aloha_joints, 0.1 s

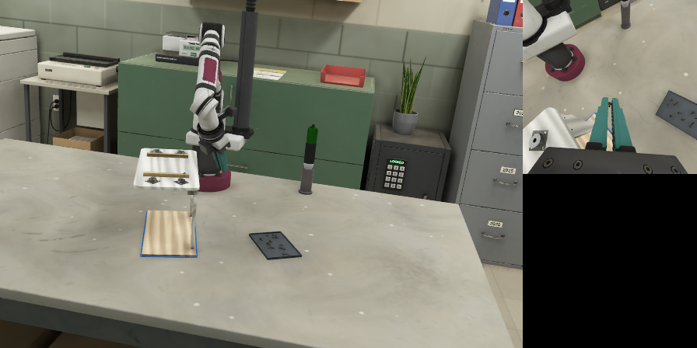R joints -13 37 91 -19 104 8, 292 124 168, -58 10 -81, 47 85 -23, 6. Camera 1778 473 669, -94 -15 -32, -19 98 9
[-0.226, 0.643, 1.586, -0.338, 1.817, 0.146, 0.08]

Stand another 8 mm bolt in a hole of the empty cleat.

[-0.123, 0.624, 1.579, -0.353, 2.006, -0.005, 0.00]
